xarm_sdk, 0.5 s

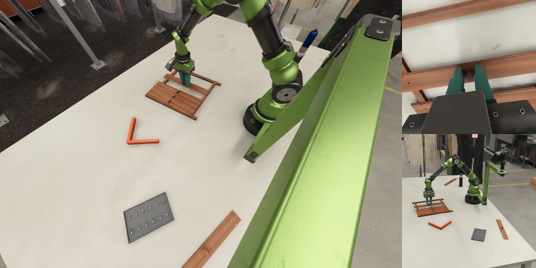R 440 18 24, 0 1 -100, -99 -12 0, 22. Camera 19 448 528, 28 -38 -88, -80 -59 0
arm.set_servo_cartesian([439.5, 18.2, 23.6, -179.9, 0.5, -83.2])
arm.set_gripper_position(195)

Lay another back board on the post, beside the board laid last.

arm.set_servo_cartesian([433.5, -10.9, 54.5, -179.8, 0.5, -80.3])
